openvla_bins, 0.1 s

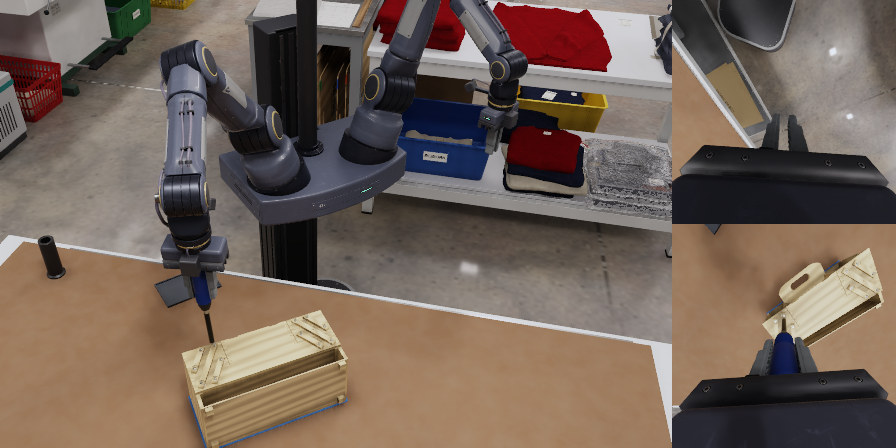R -254 127 1241, 1 78 62, 100 5 -8, 30. L 402 -197 1681, -3 79 61, 67 -44 60, 11. Base. Camera 1186, 2 -79 -62

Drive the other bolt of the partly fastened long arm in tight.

123 129 128 132 134 121 1 128 128 128 128 128 128 26 128 128 128
